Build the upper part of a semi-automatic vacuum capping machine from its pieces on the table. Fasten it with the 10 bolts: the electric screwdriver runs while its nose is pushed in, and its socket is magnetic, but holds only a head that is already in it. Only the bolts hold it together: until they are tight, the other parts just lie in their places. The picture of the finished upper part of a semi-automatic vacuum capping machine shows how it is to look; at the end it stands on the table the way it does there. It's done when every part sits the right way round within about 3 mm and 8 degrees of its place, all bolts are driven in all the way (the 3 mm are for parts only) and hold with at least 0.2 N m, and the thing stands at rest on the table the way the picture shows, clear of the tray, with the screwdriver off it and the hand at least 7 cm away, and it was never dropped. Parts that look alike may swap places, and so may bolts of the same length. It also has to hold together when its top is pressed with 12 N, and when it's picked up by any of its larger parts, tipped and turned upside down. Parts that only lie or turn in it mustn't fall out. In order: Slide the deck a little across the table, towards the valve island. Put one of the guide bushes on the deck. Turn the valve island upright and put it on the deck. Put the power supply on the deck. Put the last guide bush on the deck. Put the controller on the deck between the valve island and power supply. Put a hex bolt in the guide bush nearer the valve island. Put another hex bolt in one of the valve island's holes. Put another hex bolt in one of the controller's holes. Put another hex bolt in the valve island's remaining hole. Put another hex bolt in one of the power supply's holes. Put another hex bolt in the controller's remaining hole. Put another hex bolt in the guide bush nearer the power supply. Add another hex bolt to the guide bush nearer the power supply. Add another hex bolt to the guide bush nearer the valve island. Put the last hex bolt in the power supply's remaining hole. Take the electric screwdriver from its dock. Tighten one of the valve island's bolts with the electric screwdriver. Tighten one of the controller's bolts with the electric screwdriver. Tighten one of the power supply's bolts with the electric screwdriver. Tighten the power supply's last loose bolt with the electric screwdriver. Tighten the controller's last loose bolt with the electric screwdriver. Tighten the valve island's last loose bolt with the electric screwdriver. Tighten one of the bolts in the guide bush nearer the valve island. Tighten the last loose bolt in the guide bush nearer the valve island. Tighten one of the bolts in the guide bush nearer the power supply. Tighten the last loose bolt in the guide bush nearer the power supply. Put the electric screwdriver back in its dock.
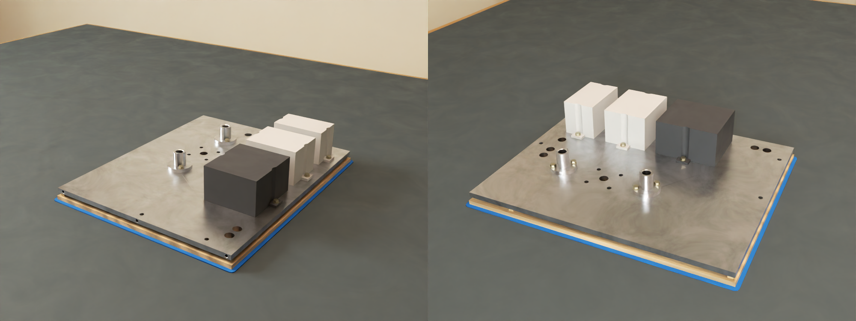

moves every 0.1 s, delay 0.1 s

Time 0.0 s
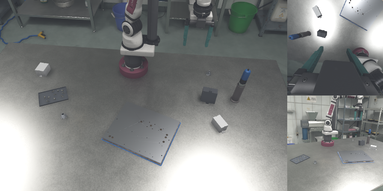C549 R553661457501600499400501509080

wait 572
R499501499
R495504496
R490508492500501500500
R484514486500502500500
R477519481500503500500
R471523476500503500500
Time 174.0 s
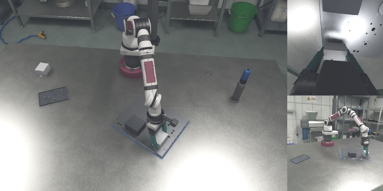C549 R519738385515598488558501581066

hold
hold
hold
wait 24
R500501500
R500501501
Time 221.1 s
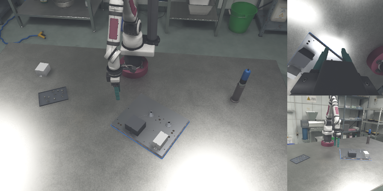C549 R463726445501600499498501600049

R454499526501503502505
R455499525501503502500
R455500526501503502505
R454501526
R453500525502502502506
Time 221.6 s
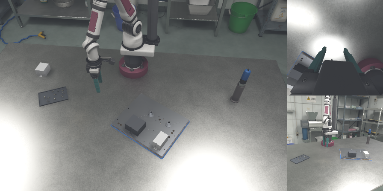C549 R438725459500600499503501600059

R454500525502503502500
R454501526501503502505
R454502526501503502500
R454503526501503501505
R454503524501502501500
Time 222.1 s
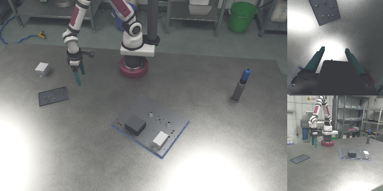C549 R414726473500600499508501600075

R454503523501502502504
R454502523501503502500
R453502524501503501500
R453502525501503501500
R453503525
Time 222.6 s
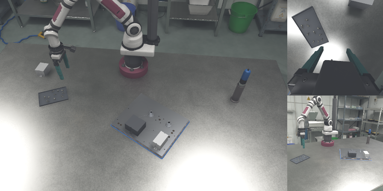C549 R389727485500600499512501599079

R454504525501502502500
R455504526501503502500
R455504526500503501500
R457505525500503501500
R464507521
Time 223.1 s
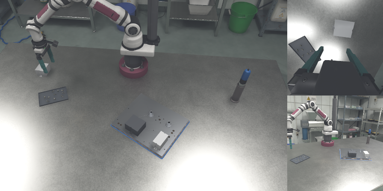C549 R364729499500600499517501599079

R472509516501501502500
R481509510
R490508506500501501500
R495505502
R498502500
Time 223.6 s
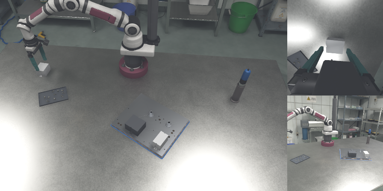C549 R353733505500600500519500598079

hold
hold
hold
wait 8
R500503500
R500506500
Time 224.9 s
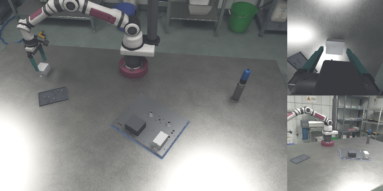C549 R353733505499600500519500598079

R500512499
R500517499
R500519500
R500517500
R500512500
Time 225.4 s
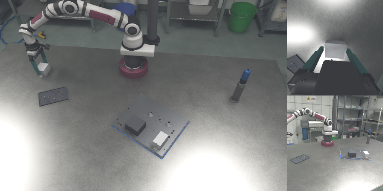C549 R353741505499600500519500598079

R500507500
R500504500
R500501500
hold
R500499500501500501460
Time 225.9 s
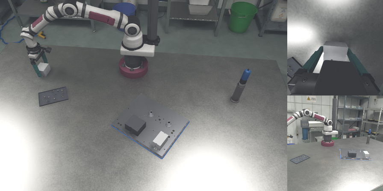C549 R353744504499600500519500598079

R500500500501500500460
R500500500500500500460
R500501501500500500460
R500501500500500500490
R500501500500500500490
